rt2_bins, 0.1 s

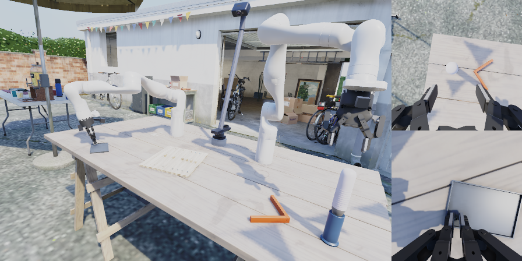R 586 -515 37, -24 8 -97, 31 95 0, 10. L 460 672 297, 34 5 -94, 14 -99 0, 71. Camera 1170 656 466, -78 -57 -27, -60 80 6

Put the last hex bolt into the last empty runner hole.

0 128 128 127 128 128 128 225 128 128 128 128 128 128 44
